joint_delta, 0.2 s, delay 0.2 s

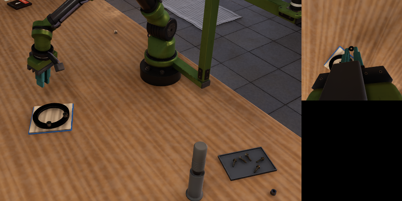R joints -19 32 -34 102 -4 49 36, 445 -103 85, 11 -22 -97, -90 -43 -1, 15. Camera 685 932 802, -44 -64 -63, -83 56 0

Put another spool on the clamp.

R424600483412523565678494
